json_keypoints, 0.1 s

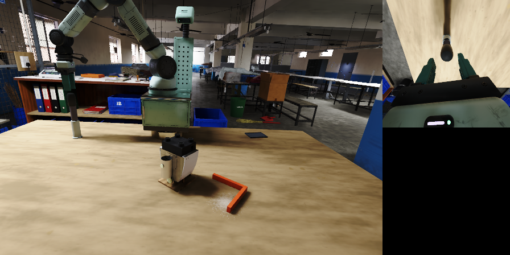R 101 -478 267, 0 0 -100, 97 23 0, 55. Camera 1076 125 413, -95 1 -32, 0 100 4
{"arm": {"points": [101.3, -478.7, 386.9, 64.7, -486.7, 266.9, 137.8, -469.7, 266.9]}}

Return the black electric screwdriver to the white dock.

{"arm": {"points": [101.4, -478.8, 389.2, 64.8, -486.6, 269.1, 137.9, -469.7, 269.2]}}
